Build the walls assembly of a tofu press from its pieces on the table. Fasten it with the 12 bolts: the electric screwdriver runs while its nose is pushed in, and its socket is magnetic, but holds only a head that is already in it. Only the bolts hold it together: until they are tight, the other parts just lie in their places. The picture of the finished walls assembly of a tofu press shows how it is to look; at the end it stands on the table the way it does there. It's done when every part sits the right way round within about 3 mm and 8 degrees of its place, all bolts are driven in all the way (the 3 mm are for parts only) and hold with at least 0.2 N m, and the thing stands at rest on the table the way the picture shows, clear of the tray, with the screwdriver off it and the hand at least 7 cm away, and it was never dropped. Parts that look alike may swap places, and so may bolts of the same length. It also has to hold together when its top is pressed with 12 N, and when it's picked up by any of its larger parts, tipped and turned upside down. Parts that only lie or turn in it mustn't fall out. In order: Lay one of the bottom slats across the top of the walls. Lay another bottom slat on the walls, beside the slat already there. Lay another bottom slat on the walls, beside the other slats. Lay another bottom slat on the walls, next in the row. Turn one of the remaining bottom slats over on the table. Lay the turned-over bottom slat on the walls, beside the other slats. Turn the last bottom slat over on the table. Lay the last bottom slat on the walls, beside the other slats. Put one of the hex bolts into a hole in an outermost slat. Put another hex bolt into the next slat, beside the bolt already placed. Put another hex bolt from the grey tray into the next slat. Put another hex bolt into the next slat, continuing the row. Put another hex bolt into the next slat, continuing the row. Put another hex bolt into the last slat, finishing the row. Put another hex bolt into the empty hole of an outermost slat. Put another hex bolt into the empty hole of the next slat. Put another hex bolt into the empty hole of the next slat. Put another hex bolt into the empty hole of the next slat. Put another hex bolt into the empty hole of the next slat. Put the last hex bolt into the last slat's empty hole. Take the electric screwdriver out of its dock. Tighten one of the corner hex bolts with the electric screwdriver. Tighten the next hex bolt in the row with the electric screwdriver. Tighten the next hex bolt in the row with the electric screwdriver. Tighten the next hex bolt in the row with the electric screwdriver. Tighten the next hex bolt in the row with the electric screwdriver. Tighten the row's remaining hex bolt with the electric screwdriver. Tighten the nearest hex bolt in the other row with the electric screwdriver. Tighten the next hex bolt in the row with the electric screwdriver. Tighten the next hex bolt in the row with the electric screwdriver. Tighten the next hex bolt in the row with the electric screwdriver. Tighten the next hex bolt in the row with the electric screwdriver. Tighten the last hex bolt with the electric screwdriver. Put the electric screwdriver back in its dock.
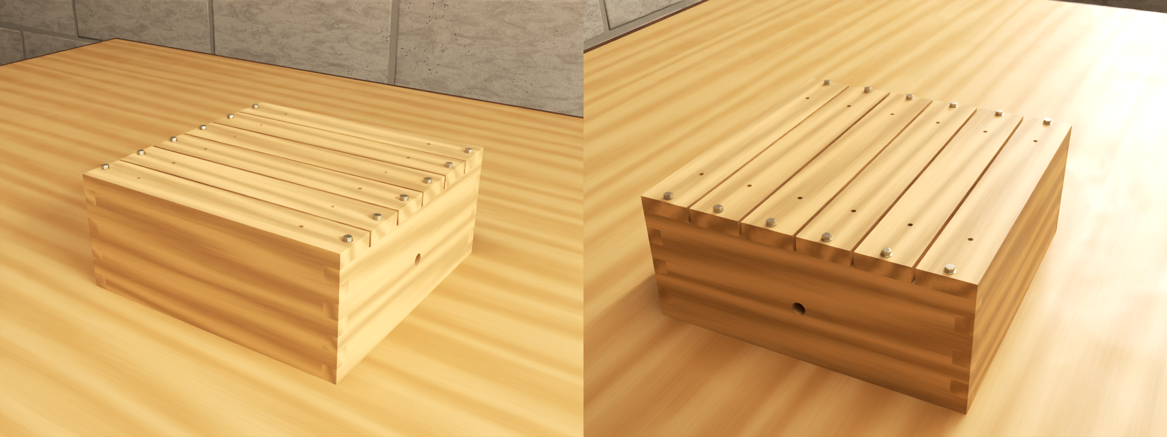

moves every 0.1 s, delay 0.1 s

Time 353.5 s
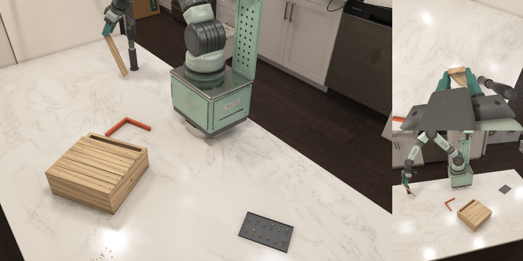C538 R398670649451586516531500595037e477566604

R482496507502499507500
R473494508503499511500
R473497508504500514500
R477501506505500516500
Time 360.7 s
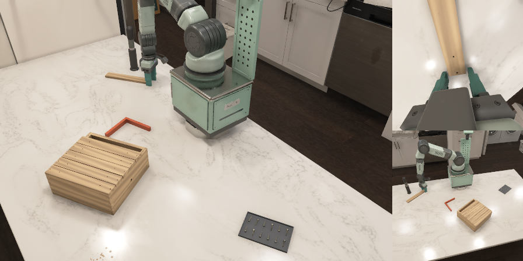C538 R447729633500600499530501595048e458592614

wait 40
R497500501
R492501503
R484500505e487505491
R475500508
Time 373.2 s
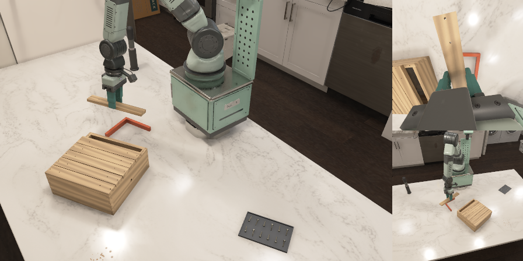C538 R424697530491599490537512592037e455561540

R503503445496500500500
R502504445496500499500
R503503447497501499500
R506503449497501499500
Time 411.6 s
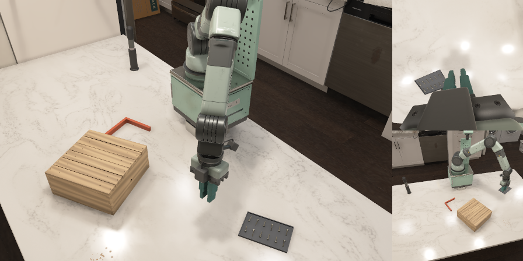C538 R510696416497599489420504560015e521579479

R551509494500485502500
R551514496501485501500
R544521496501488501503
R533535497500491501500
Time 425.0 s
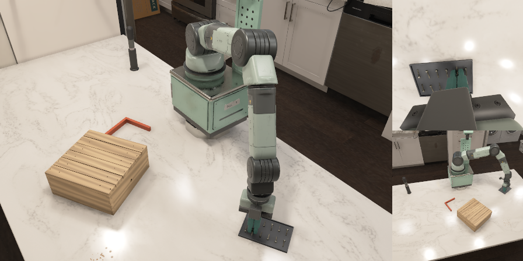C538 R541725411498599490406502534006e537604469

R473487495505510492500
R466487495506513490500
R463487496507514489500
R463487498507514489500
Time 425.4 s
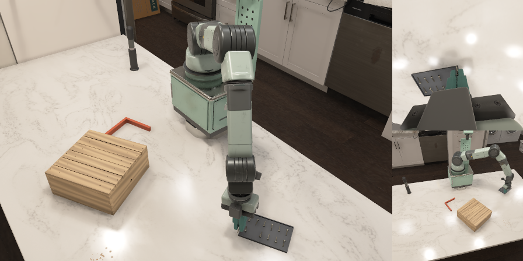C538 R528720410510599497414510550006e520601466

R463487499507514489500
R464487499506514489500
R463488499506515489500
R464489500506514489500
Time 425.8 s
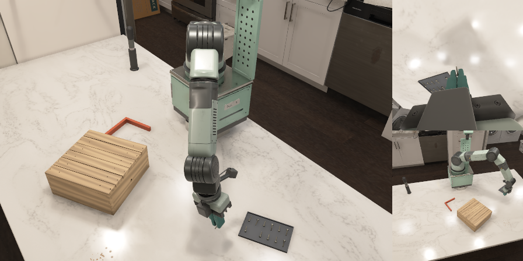C538 R514715410524597502427517566006e506601466

R464490501507514488500
R463489503507514488500
R463489504506514488500
R463489505506514489500
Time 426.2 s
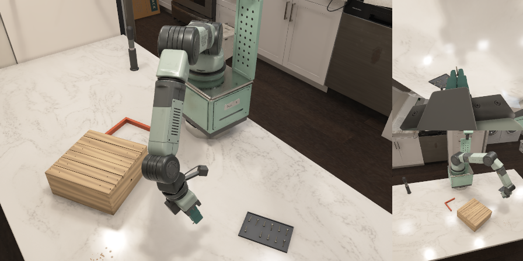C538 R499710411541591504446521581006e489603468

R461489506506514488500
R462490507506513488500
R462490507506513488500
R463489508506514487500
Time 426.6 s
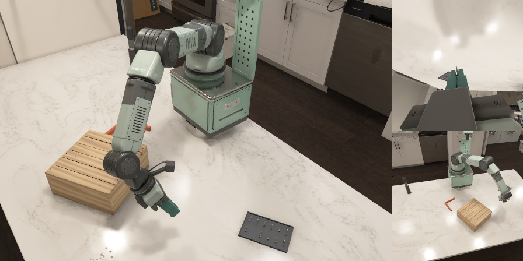C538 R482706413557582501467522592006e474606472

R464488510505514487500
R464489511505513487500
R466490511505512487500
R465492512506513487500
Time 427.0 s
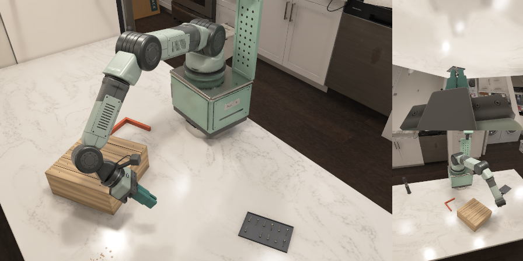C538 R467701418571570494490519598006e461611477

R465492513505513487500
R465492516504512486500
R463492519504512486500
R463493518505512486500
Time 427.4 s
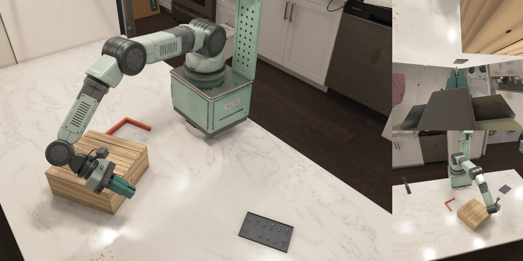C538 R452697424582555484511512599006e448618485

R466495517504511487500
R471497515503509488500
R479499511502507491500
R488504507501504495500
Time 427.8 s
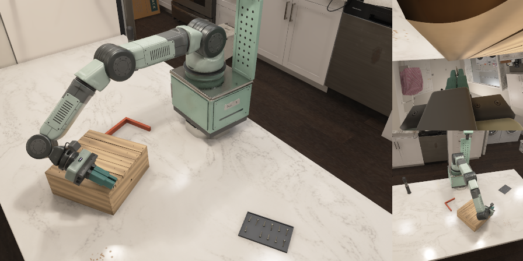C538 R438695432587541474527503596006e439628494

R495506503
R498505501500500499500
hold
hold
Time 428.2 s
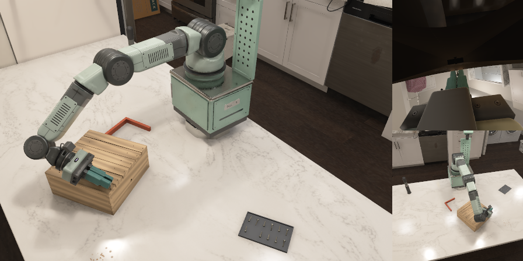C538 R436697433588538472529502596006e437633496

hold
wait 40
R500501500
R499503501
R499505501
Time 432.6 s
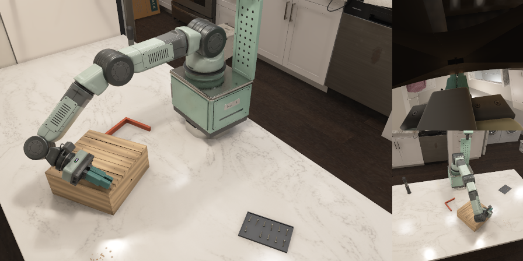C538 R436697433588538472529502596006e437633496

R499505500
R500503500
R500502500
R500503500
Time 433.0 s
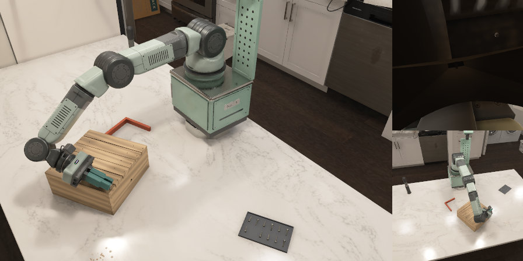C538 R436699433588538472529502596006e437635496

R500503500
R500503500
R500503500
R500502500
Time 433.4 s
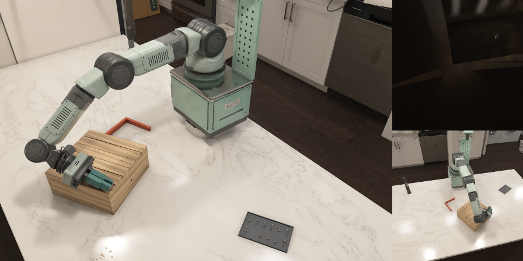C538 R435700433588538472529502596006e437636496

R500503500
hold
hold
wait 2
Re497500504
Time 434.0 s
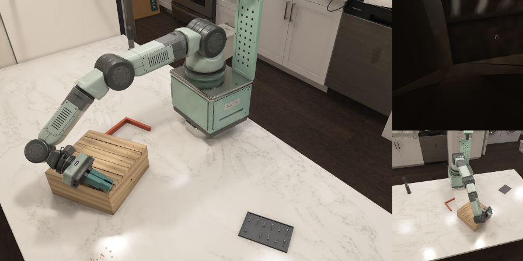C538 R435700433589537472529502596006e437637496

hold
hold
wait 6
R500503500501501501515
R500503500501501501506
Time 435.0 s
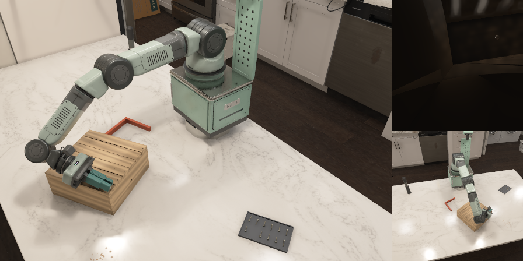C538 R435700433588537472529502596006e436638497

hold
hold
hold
hold
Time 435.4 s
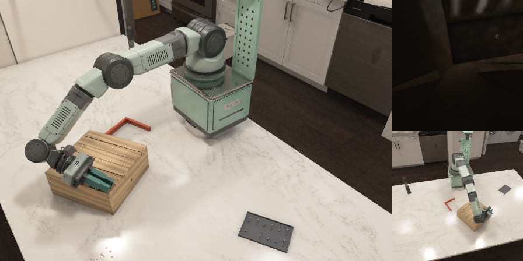C538 R435700433588538472530501595012e436637497

hold
R500501501
R500499500
R500499500
hold
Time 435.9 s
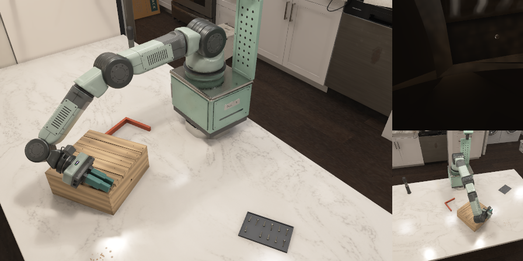C538 R435700433588538472530501595012e436636497

hold
hold
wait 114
R502496498500499500500
R505492496499498501500
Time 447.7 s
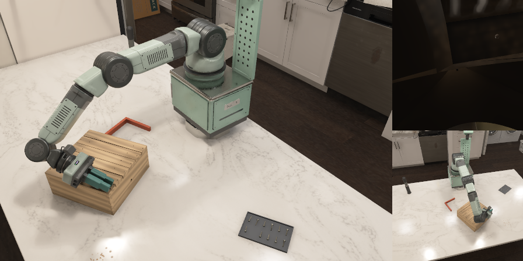C538 R436700433588538472530501595012e436636497

R513493491499495505500
R523498485499492508500
R532502479498489510500
R536505477498488512500
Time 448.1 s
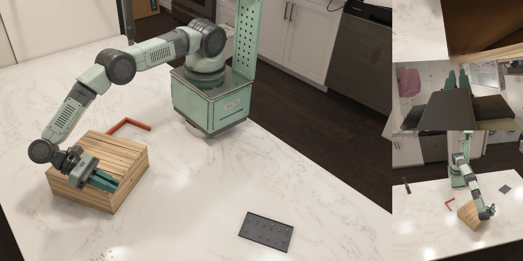C538 R443698428587545479521505598012e439631493

R538506477497487513500
R539506477497486512500
R540507479497486512500
R541507479496486512500
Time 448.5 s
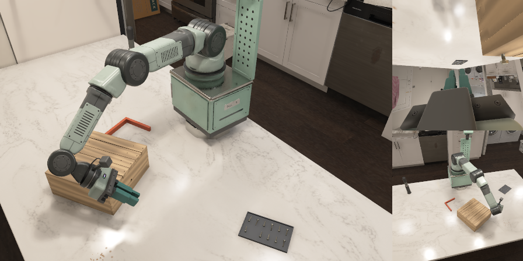C538 R461701417579561495497511599012e453625480

R541508481496486512500
R542509484496486512500
R542509486496486511500
R544508487495486511500
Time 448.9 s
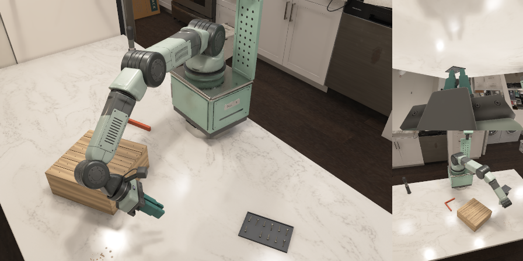C538 R477704410568573506477514596012e464622473

R545510488495486511500
R545509489495486511500
R545511491495485510500
R544512494495485510500
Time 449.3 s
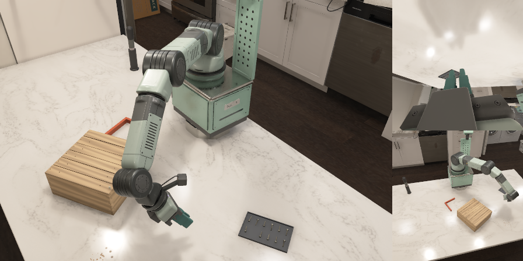C538 R498709404552584514452515587012e483618465

R544512495495485510500
R545511494495485510500
R545511494495486510500
R548511497495485510500
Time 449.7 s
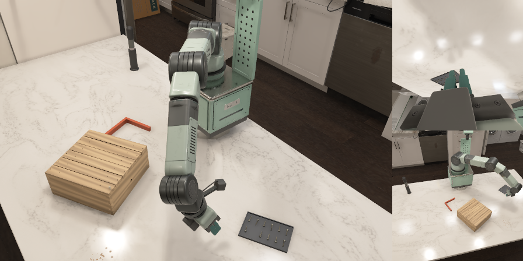C538 R515713402537591518435512575012e495618462

R545511500494485510500
R544512502494485509500
R543511503494485509500
R544511504494485509500
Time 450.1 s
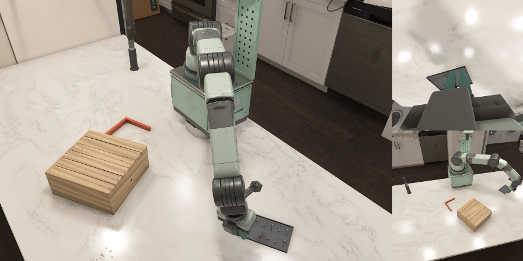C538 R537719402518597516417506555012e518618461

R540511504495487508500
R533512504496489507500
R521511503497493504500
R512510502498496502500
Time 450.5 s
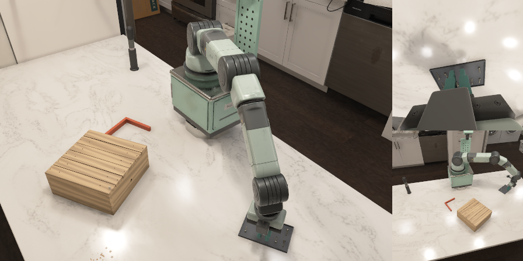C538 R550723403506599512409501541012e529621463

R505507501
hold
hold
hold
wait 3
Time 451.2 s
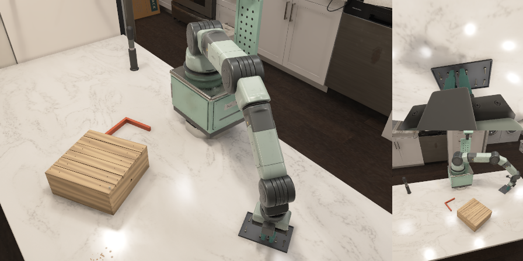C538 R552725404505599511408500540012e532622463

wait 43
R500502500
R501504500
R501506500
R501506500500501500500
R500505500
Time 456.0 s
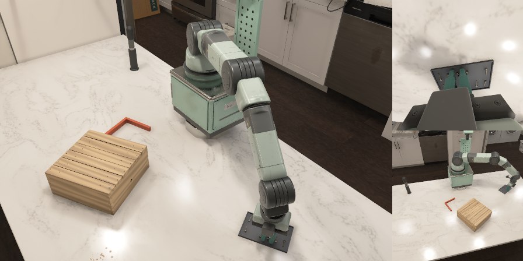C538 R552727404505599511408500540012e532624463

R500504500
R500503500
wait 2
R500502500
hold
R500502500500500500488
hold
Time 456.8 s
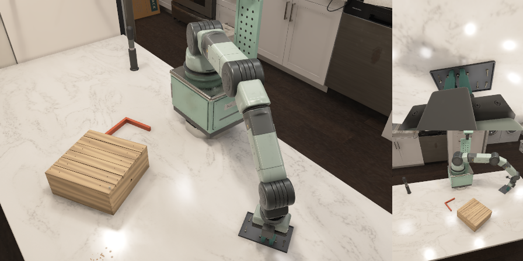C538 R552728404505599511409500540012e532625463

R500501500
hold
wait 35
R499500501
R497494500499500500500
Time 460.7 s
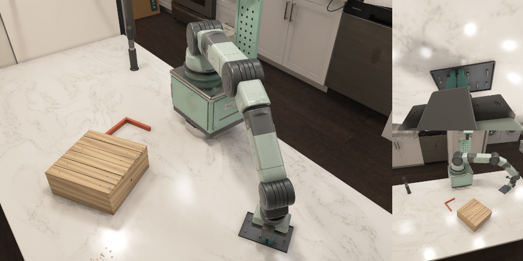C538 R552728403505599511408500540006e532625463

R492486499497501499500
R482477497492502498500
R472474496488503497500
R465472495484504496500
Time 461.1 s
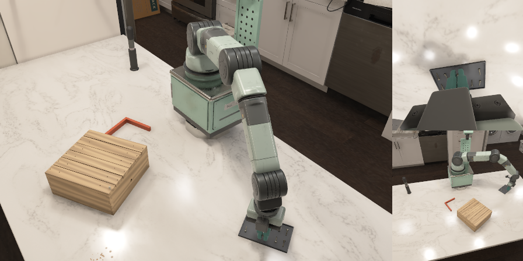C538 R547721403507600503409505542006e530616464

R463472496483504496500
R461471499482504497500
R458471500481505498500
R458473500481505499500
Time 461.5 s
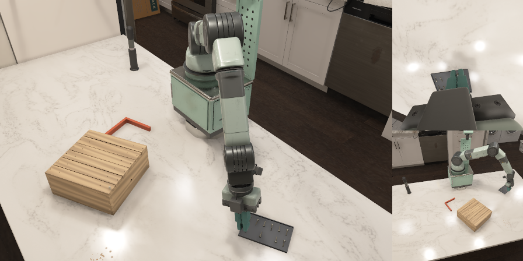C538 R530709402511597477413521544006e518594469

R459474500482505500500
R460474501482505501500
R461476502482505502500
R460479504482506503500
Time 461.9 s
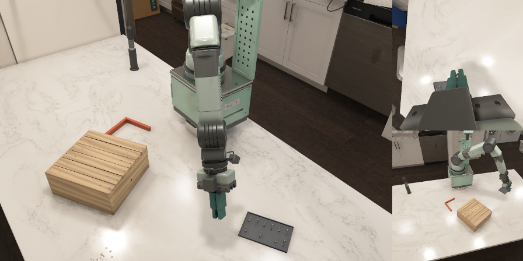C538 R513698403507587451416532543006e505581477

R459483507482506504500
R459487508483506506500
R457490510483507507500
R456492511484507508500e492502499
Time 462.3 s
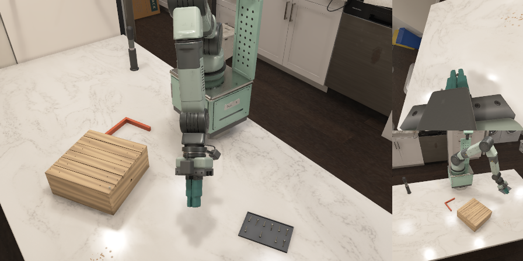C538 R493691407494569428417536542006e494576482

R455495513485508509500
R454498515486509511500
R454500519489510512500
R451502524492512513500
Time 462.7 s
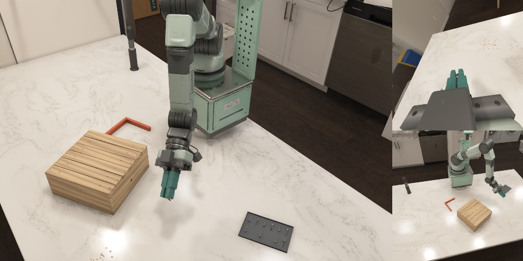C538 R477689413478554419417533544006e492578481

R450504528495513514500
R452505531499513514500
R453506534503513513500
R455506534505514512500
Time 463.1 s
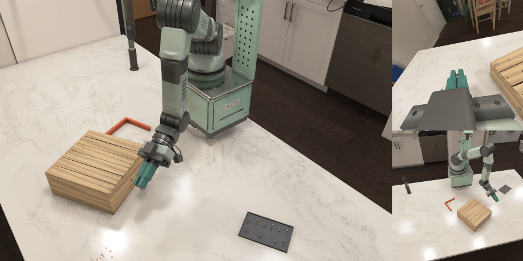C538 R456691425454543423421519558006e489584477

R458507535505514511500
R466508531505512509500
R474509524504509507500
R484510514503506504500
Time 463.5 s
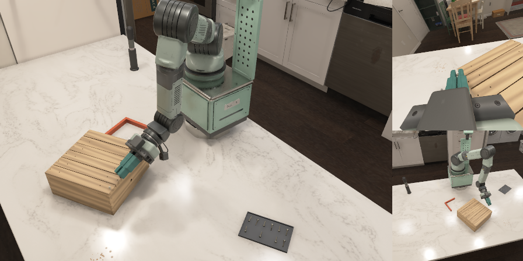C538 R440694440435540436431503572006e488588475

R494509506
R499505502501501501500
R500502500
R500500499500500500500
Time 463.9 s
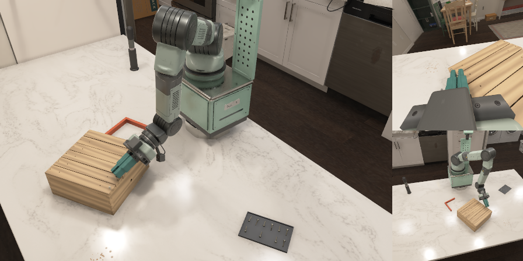C538 R437697442431540439434499575006e487592473

hold
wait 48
R500501500
R501502499
R501503499
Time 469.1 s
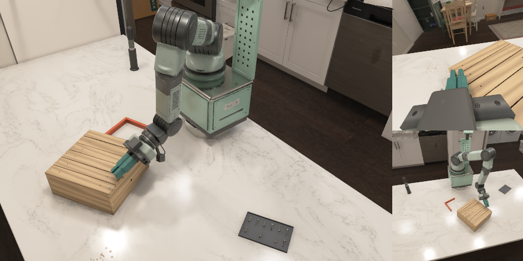C538 R437697442431540439434500575006e487593473

R501503499
R501503500
hold
R500502501
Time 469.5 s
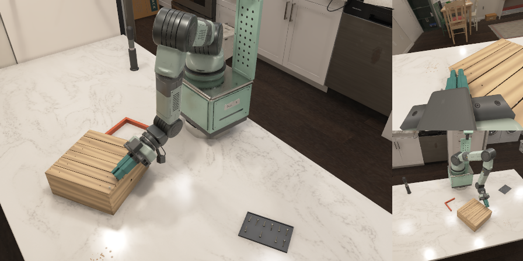C538 R437698442431540439434500575006e487594472

R500502501
R500502500
R500502500
R500503500
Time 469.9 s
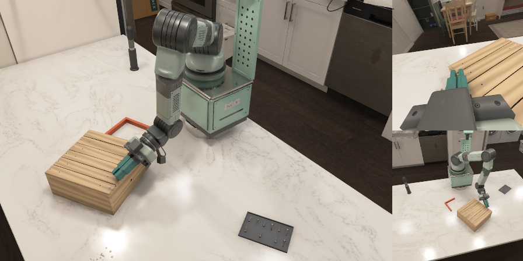C538 R437699442431540439434500575006e487595472

hold
R500501500
hold
hold
